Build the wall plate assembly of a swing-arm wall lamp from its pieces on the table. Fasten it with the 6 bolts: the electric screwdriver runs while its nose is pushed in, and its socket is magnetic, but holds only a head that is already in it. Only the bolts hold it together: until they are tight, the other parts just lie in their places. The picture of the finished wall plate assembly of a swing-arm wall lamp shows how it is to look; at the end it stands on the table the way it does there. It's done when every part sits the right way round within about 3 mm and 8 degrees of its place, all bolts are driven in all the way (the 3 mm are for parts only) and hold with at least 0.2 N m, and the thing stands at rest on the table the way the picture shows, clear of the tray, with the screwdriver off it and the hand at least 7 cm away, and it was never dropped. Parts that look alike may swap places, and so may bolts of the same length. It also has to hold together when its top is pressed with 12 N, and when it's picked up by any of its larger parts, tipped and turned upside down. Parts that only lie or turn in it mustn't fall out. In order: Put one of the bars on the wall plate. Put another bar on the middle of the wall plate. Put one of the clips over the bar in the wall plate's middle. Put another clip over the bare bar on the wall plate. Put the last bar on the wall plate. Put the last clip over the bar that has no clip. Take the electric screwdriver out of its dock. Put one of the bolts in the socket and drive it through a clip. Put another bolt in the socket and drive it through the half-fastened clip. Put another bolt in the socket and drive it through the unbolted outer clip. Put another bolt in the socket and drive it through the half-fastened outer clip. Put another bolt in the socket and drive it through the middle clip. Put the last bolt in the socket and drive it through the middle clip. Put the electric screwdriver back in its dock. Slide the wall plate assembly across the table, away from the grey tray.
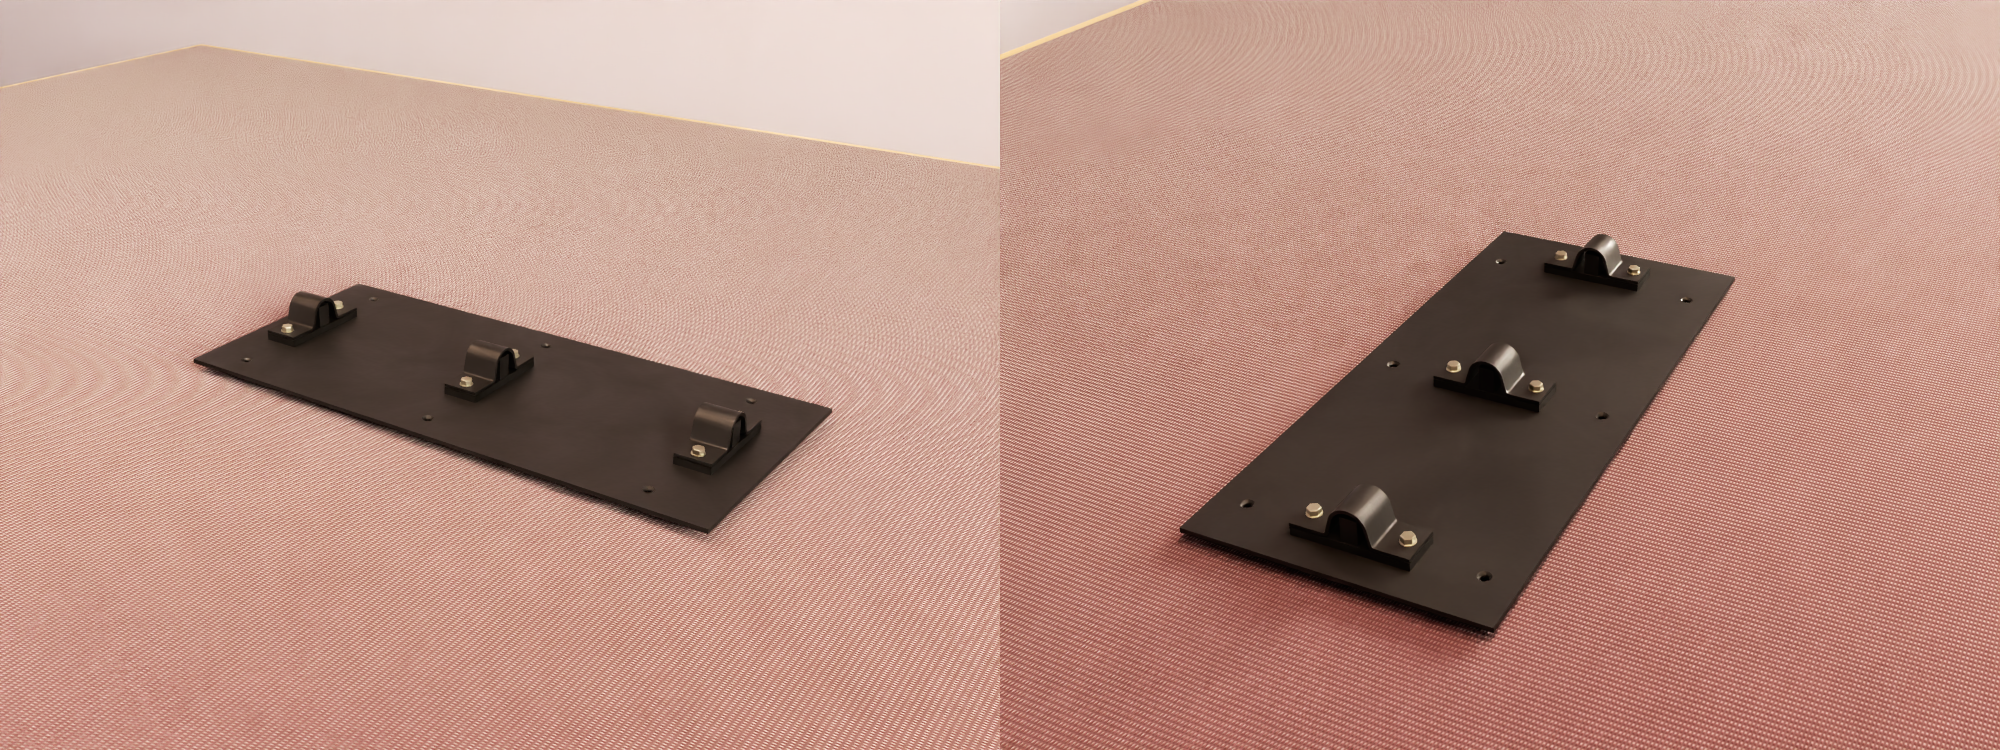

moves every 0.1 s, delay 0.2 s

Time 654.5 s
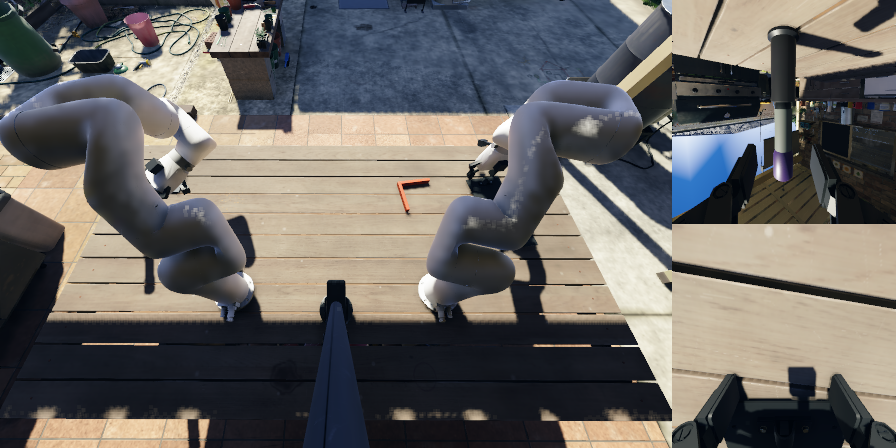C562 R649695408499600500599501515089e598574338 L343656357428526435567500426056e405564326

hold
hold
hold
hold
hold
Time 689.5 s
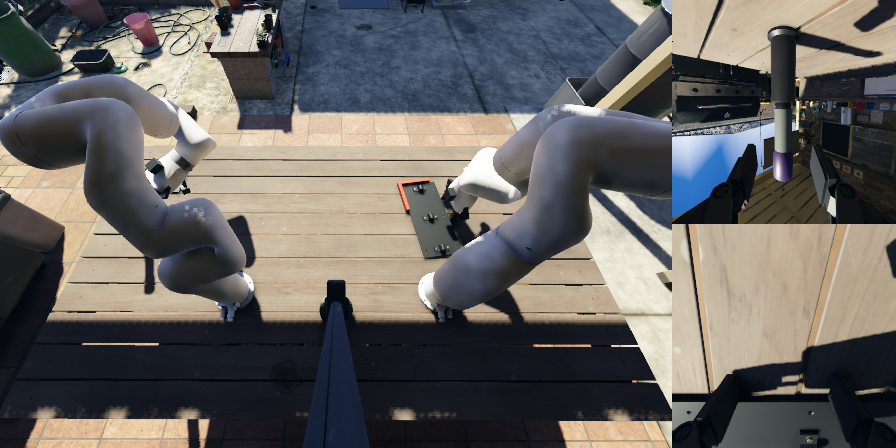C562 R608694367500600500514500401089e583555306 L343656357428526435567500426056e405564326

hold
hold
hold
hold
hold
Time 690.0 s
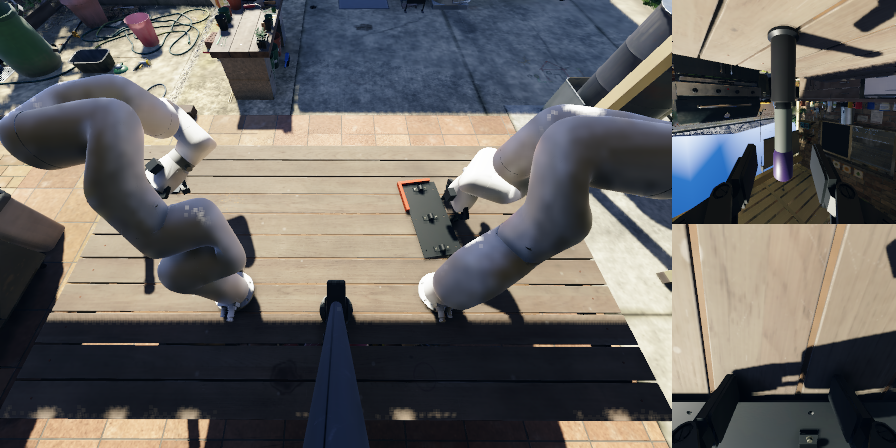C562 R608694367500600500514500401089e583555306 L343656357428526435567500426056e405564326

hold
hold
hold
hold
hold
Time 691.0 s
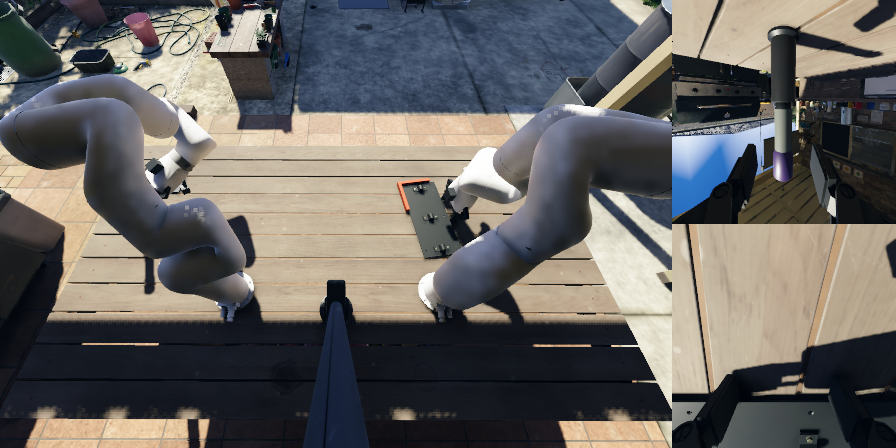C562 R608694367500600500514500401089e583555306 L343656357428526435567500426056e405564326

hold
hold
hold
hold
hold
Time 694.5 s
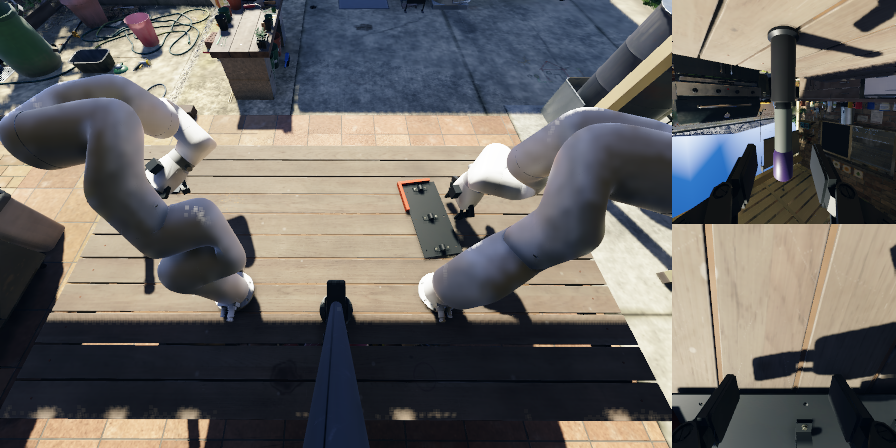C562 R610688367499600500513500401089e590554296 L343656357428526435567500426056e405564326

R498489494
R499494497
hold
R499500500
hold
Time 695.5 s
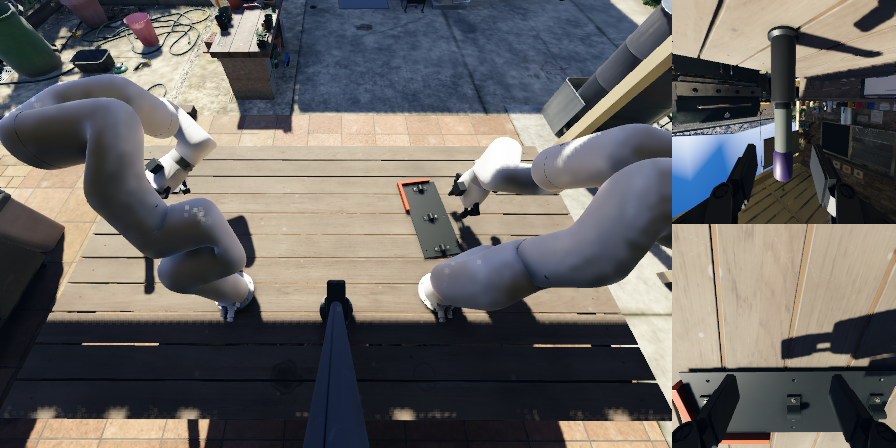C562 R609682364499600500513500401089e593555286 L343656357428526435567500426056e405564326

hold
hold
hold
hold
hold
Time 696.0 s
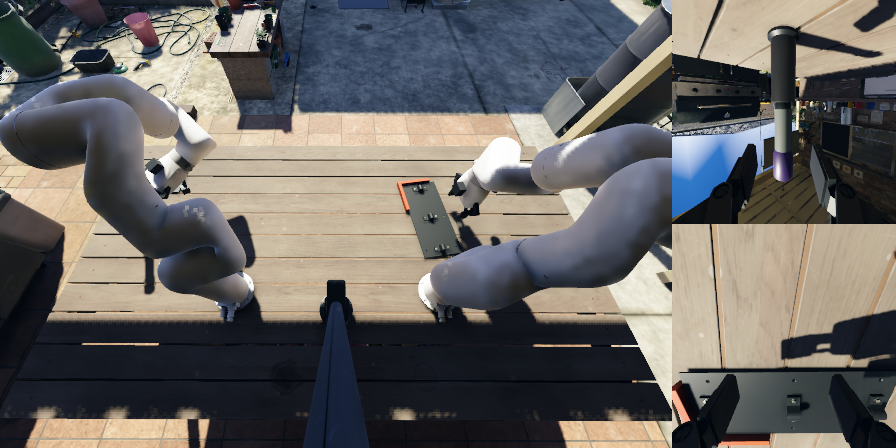C562 R609682364500600500513500401089e593555286 L343656357428526435567500426056e405564326

hold
hold
hold
hold
hold
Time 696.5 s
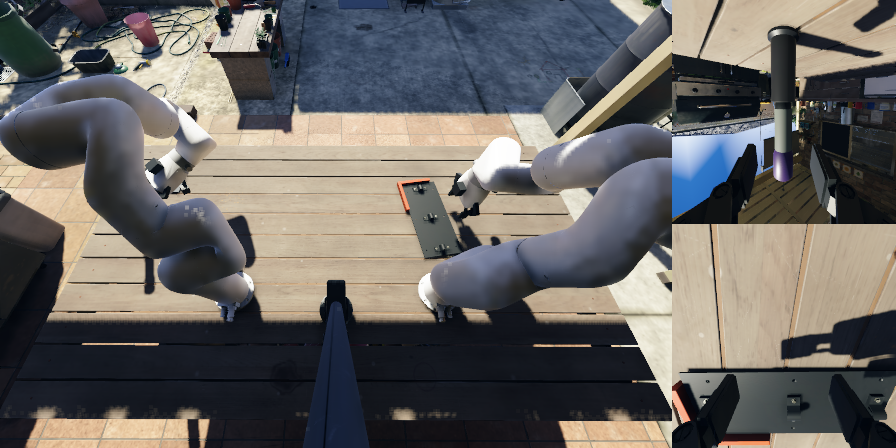C562 R609682364500600500513500401089e593555286 L343656357428526435567500426056e405564326

hold
hold
hold
hold
hold
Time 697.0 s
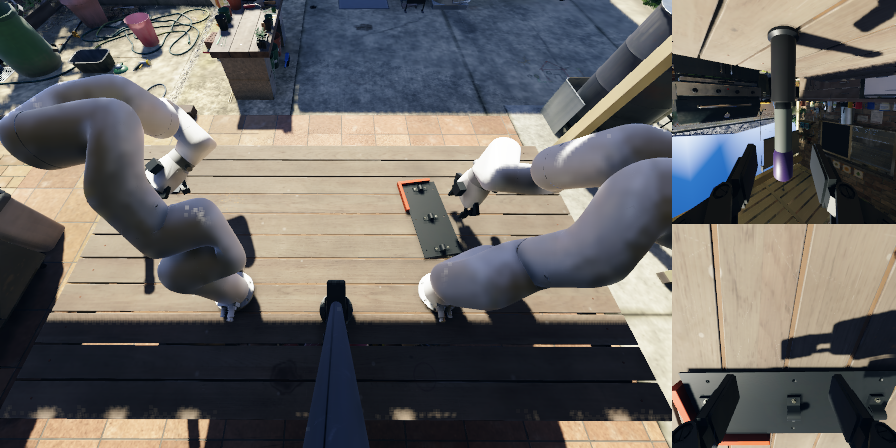C562 R609682364500600500513500401089e593555286 L343656357428526435567500426056e405564326

hold
hold
hold
hold
hold
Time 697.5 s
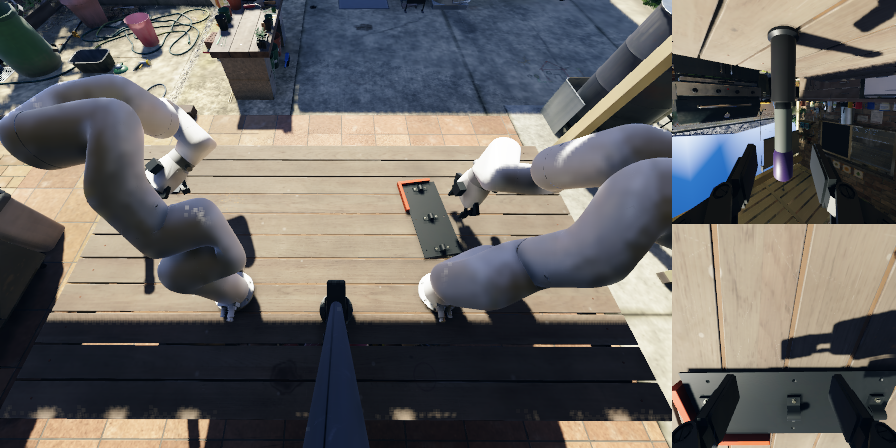C562 R609682364500600500513500401089e593555286 L343656357428526435567500426056e405564326

hold
hold
hold
hold
hold
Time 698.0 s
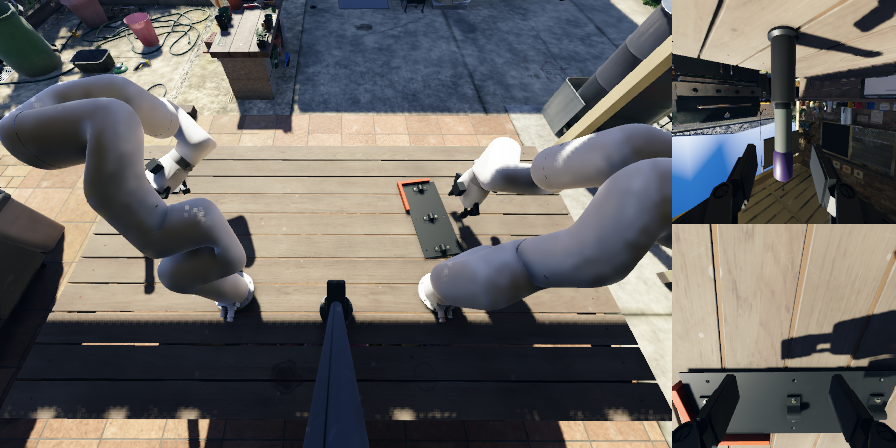C562 R609682364500600500513500401089e593555286 L343656357428526435567500426056e405564326

hold
hold
hold
hold
hold
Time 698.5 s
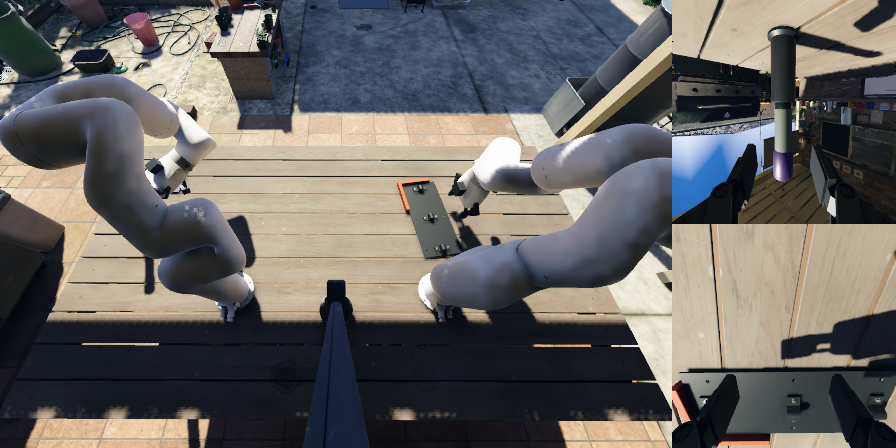C562 R609682364500600500513500401089e593555286 L343656357428526435567500426056e405564326

hold
hold
hold
hold
hold
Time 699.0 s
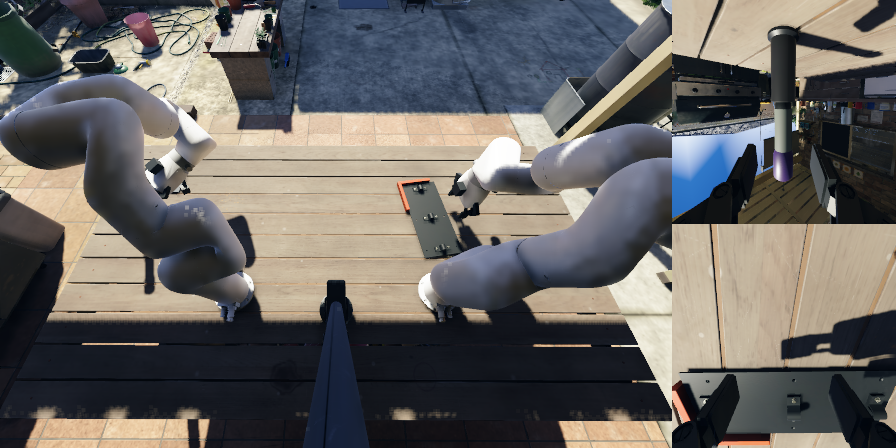C562 R609682364500600500513500401089e593555286 L343656357428526435567500426056e405564326

hold
hold
hold
hold
hold
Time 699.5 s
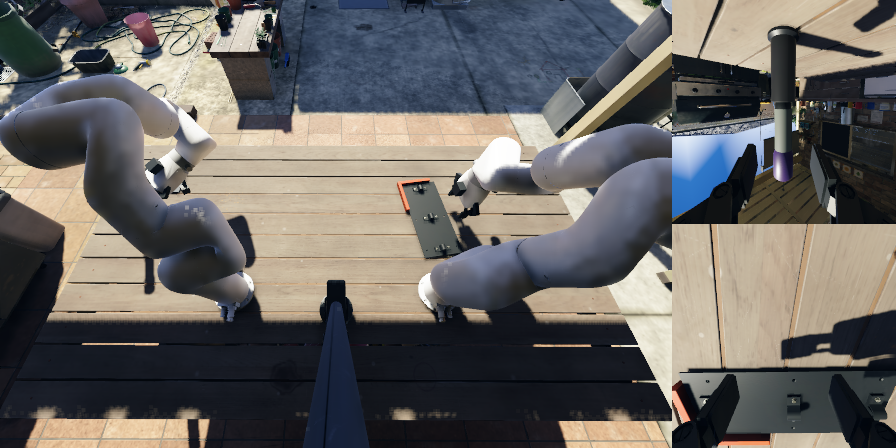C562 R609682364500600500513500401089e593555286 L343656357428526435567500426056e405564326

hold
hold
hold
hold
hold
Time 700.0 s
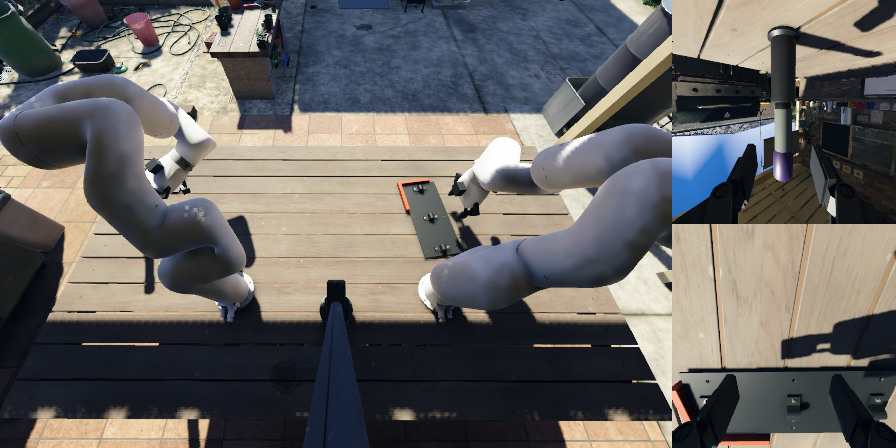C562 R609682364500600500513500401089e593555286 L343656357428526435567500426056e405564326

hold
hold
hold
hold
hold
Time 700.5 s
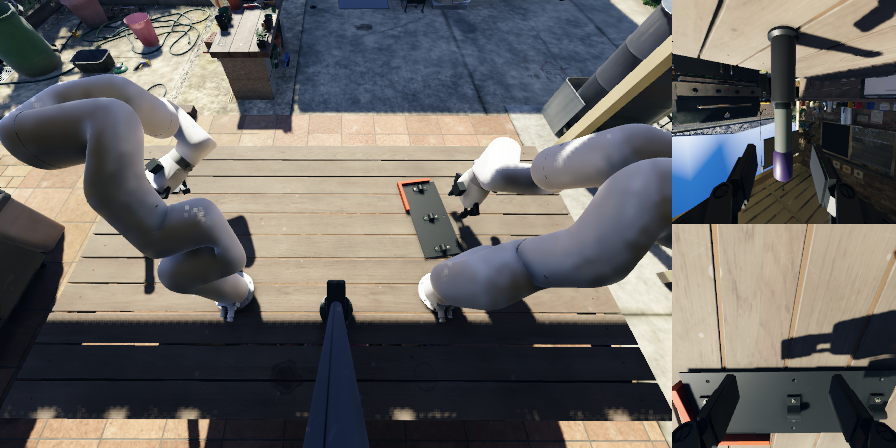C562 R609682364500600500513500401089e593555286 L343656357428526435567500426056e405564326

hold
hold
hold
hold
hold
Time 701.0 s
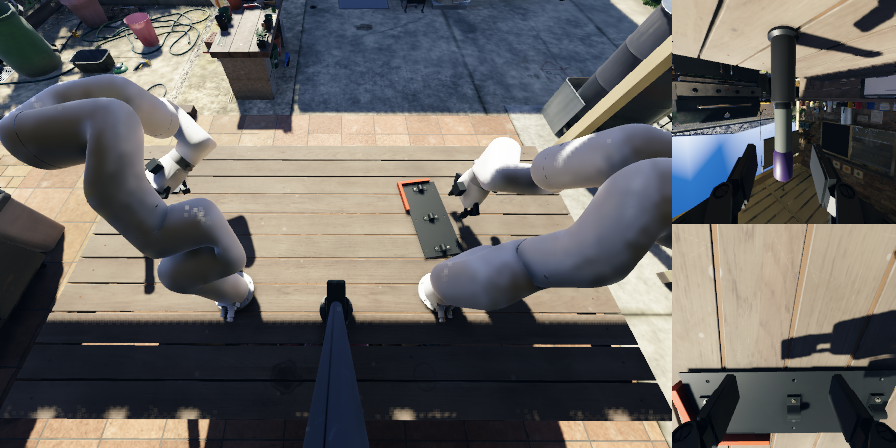C562 R609682364500600500513500401089e593555286 L343656357428526435567500426056e405564326

hold
hold
hold
hold
hold
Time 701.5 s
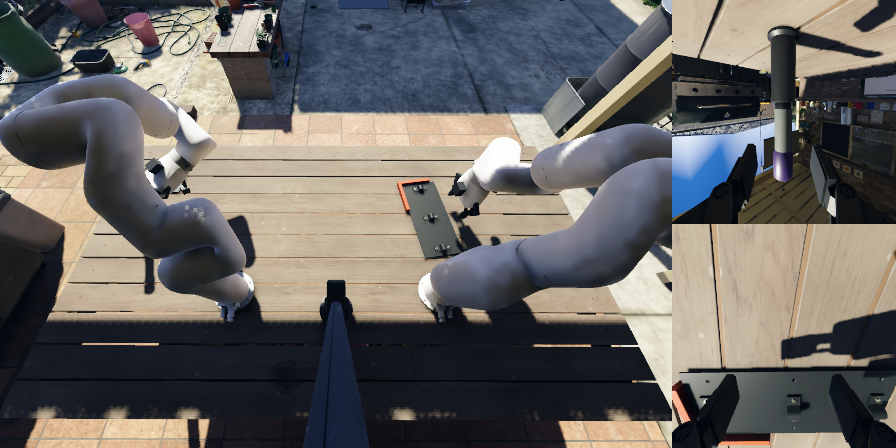C562 R609682364500600500513500401089e593555286 L343656357428526435567500426056e405564326

hold
hold
hold
hold
hold
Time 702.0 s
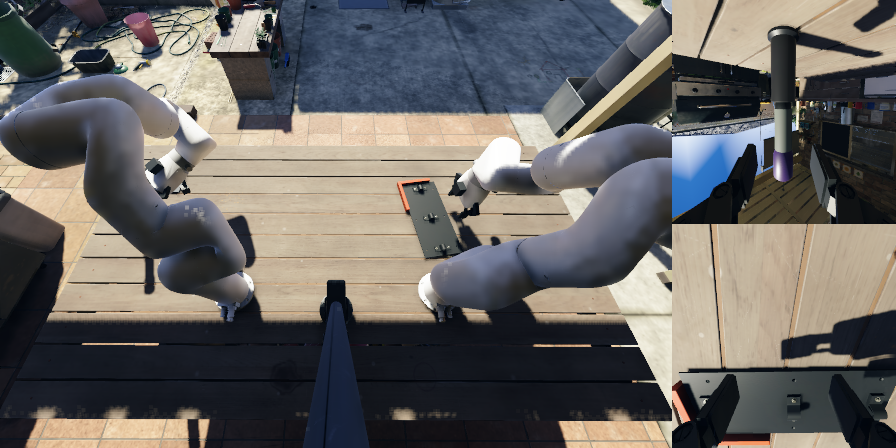C562 R609682364500600500513500401089e593555286 L343656357428526435567500426056e405564326

hold
hold
hold
hold
hold
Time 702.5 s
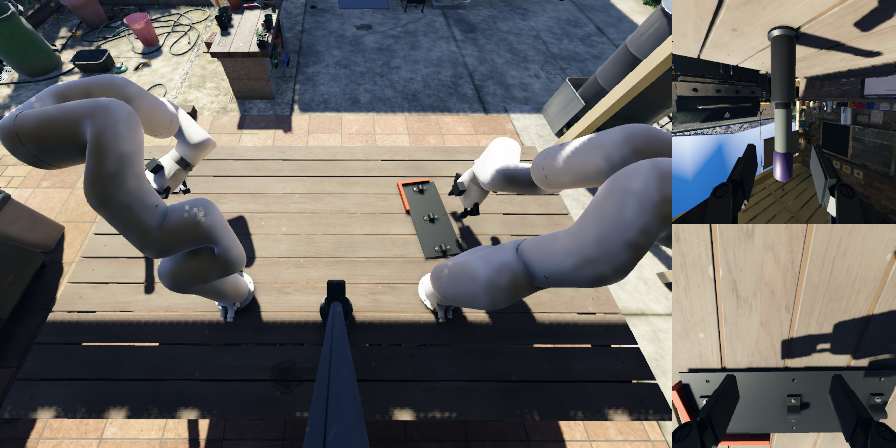C562 R609682364500600500513500401089e593555286 L343656357428526435567500426056e405564326

hold
hold
hold
hold
hold
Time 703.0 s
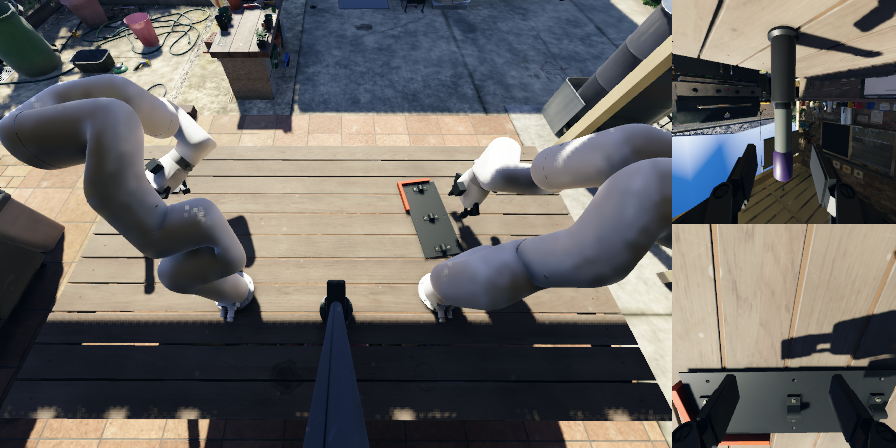C562 R609682364500600500513500401089e593555286 L343656357428526435567500426056e405564326

hold
hold
hold
hold
hold
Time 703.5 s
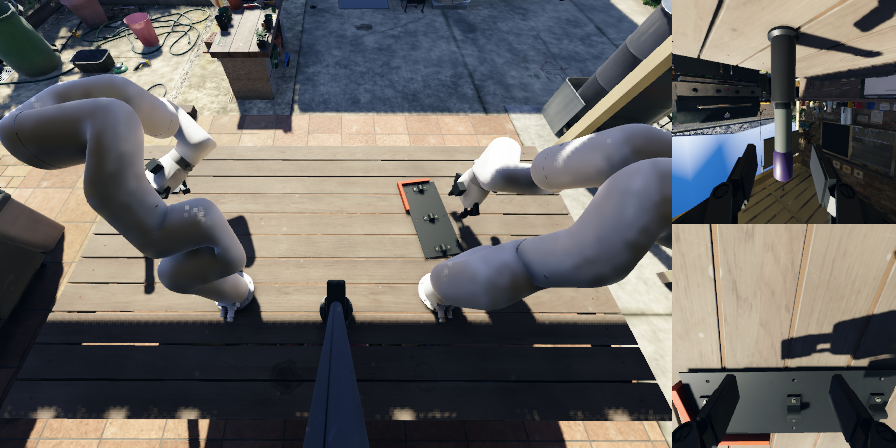C562 R609682364500600500513500401089e593555286 L343656357428526435567500426056e405564326

hold
hold
hold
hold
hold
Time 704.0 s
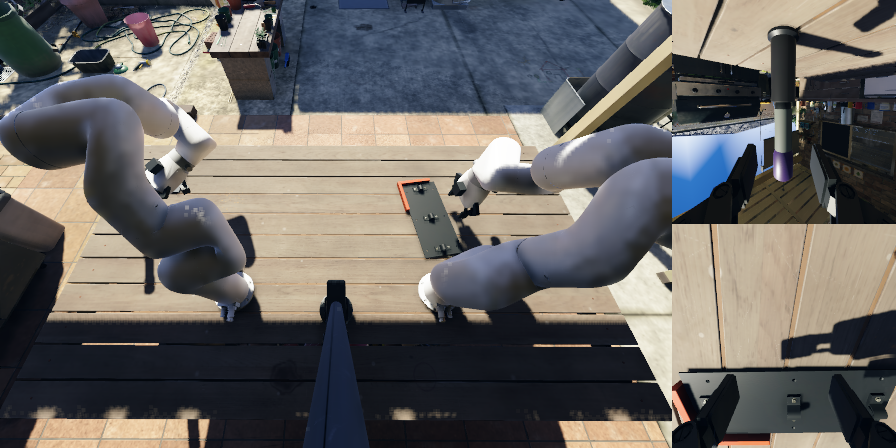C562 R609682364500600500513500401089e593555286 L343656357428526435567500426056e405564326

hold
hold
hold
hold
hold
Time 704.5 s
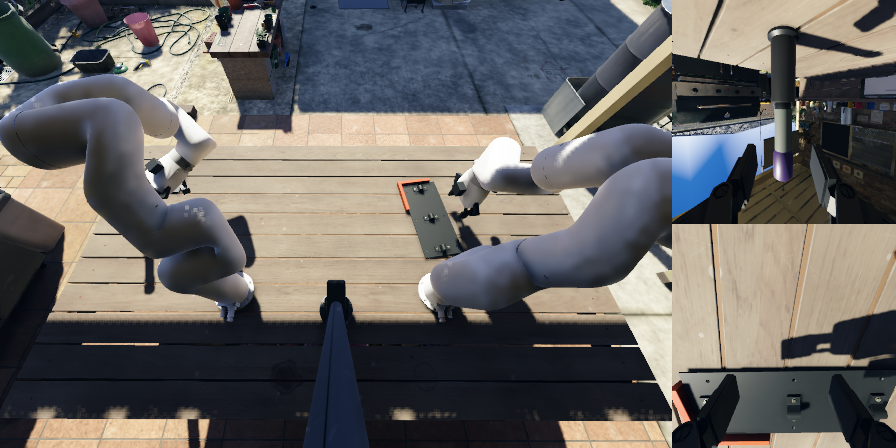C562 R609682364500600500513500401089e593555286 L343656357428526435567500426056e405564326

hold
hold
hold
hold
hold
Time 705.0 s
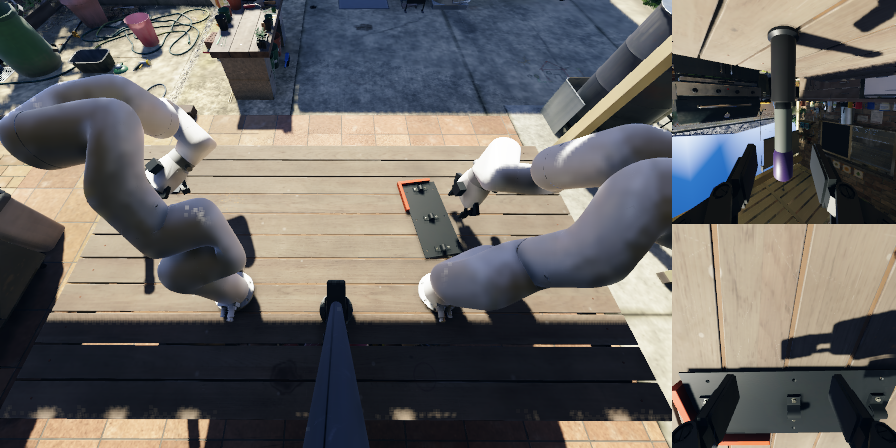C562 R609682364500600500513500401089e593555286 L343656357428526435567500426056e405564326

hold
hold
hold
hold
hold
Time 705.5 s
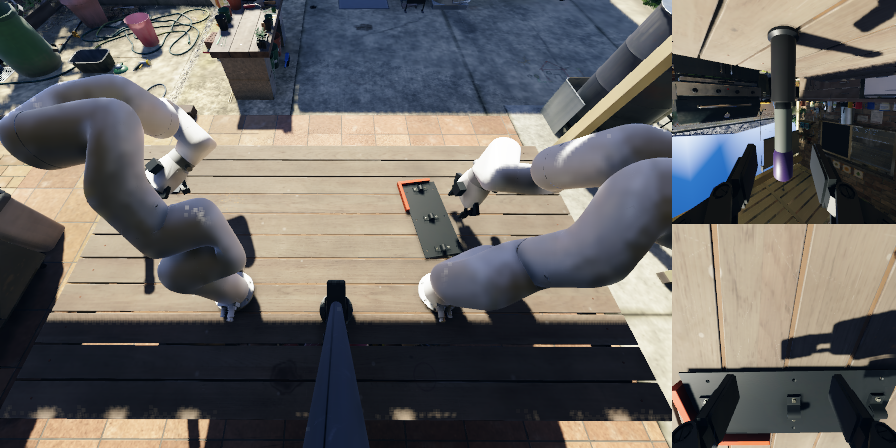C562 R609682364500600500513500401089e593555286 L343656357428526435567500426056e405564326

hold
hold
hold
hold
hold
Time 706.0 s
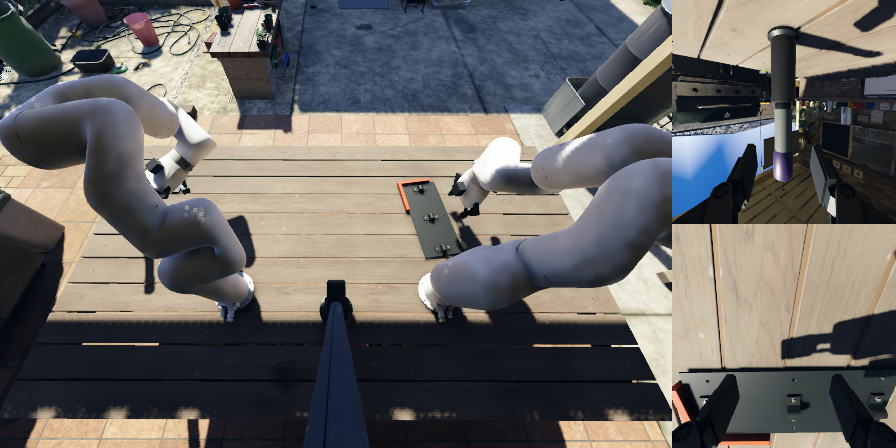C562 R609682364500600500513500401089e593555286 L343656357428526435567500426056e405564326

hold
hold
hold
hold
hold
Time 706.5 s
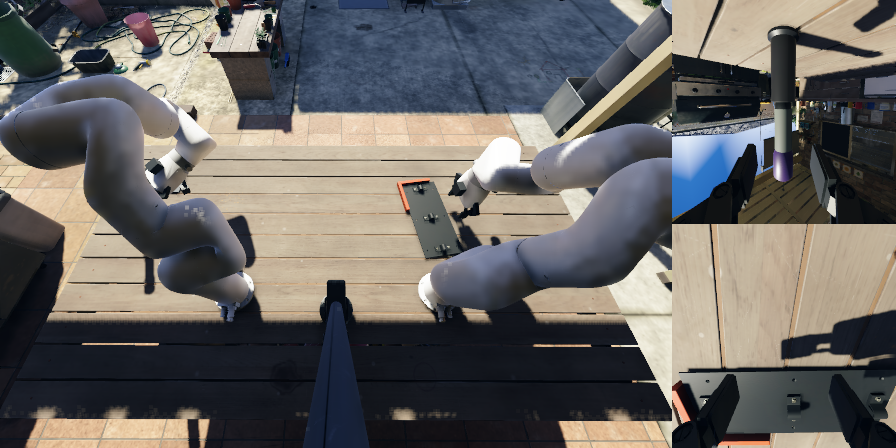C562 R609682364500600500513500401089e593555286 L343656357428526435567500426056e405564326

hold
hold
hold
hold
hold
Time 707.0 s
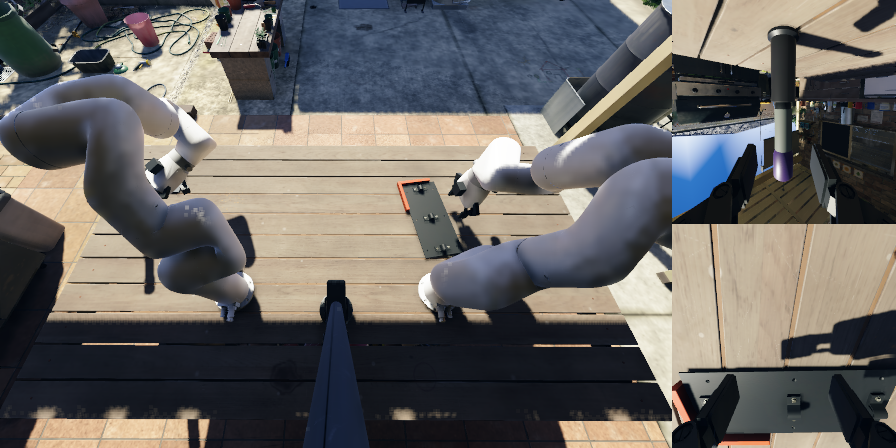C562 R609682364500600500513500401089e593555286 L343656357428526435567500426056e405564326

hold
hold
hold
hold
hold
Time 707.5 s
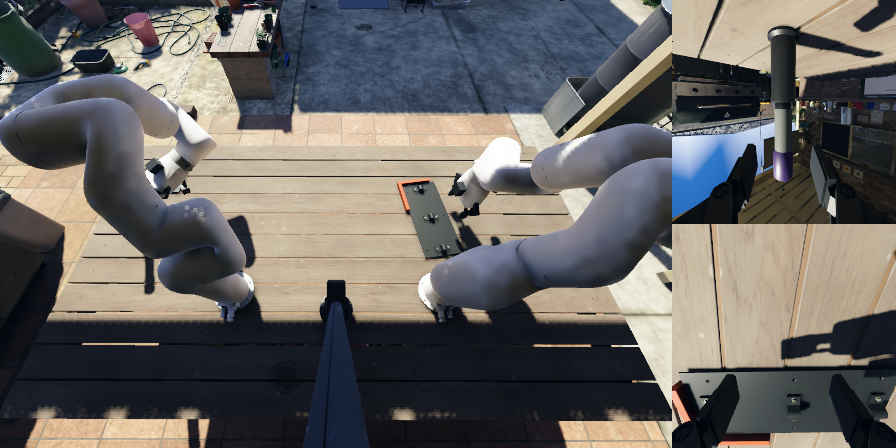C562 R609682364500600500513500401089e593555286 L343656357428526435567500426056e405564326

hold
hold
hold
hold
hold
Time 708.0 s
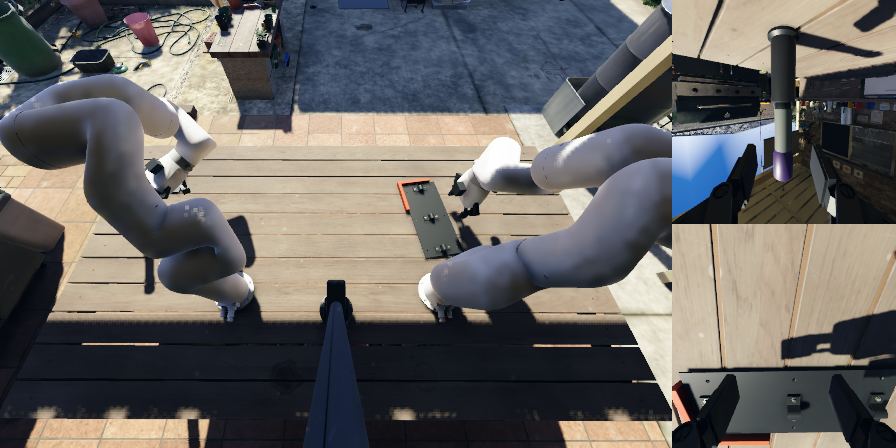C562 R609682364500600500513500401089e593555286 L343656357428526435567500426056e405564326

hold
hold
hold
hold
hold
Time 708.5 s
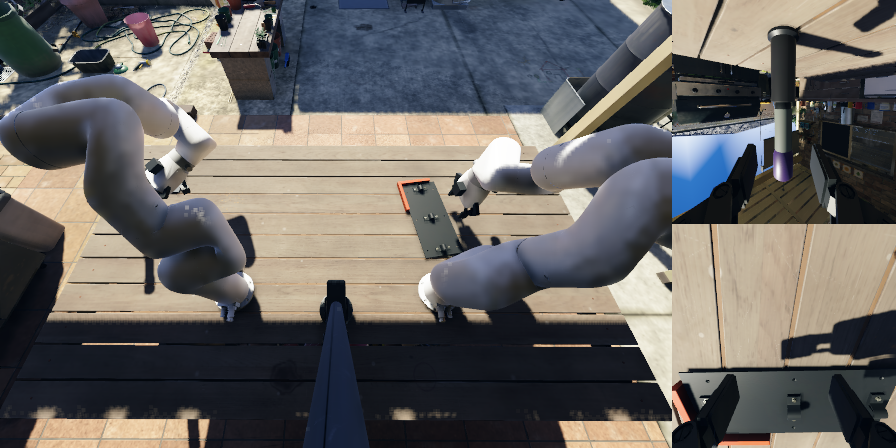C562 R609682364500600500513500401089e593555286 L343656357428526435567500426056e405564326

hold
hold
hold
hold
hold
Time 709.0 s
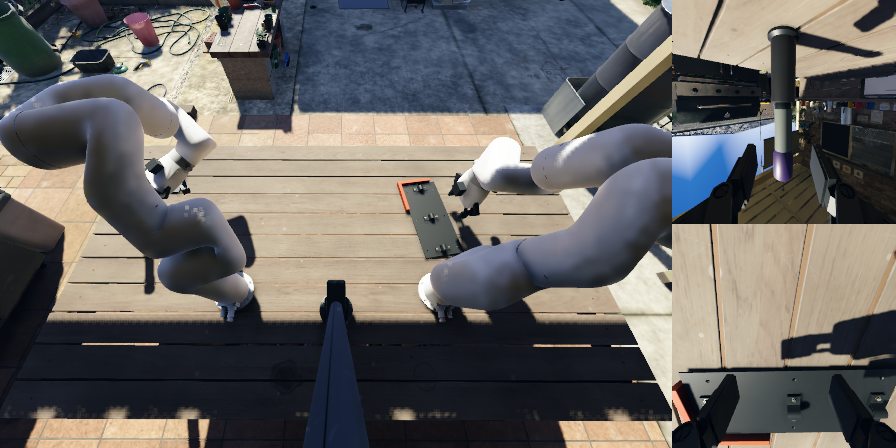C562 R609682364500600500513500401089e593555286 L343656357428526435567500426056e405564326

hold
hold
hold
hold
hold
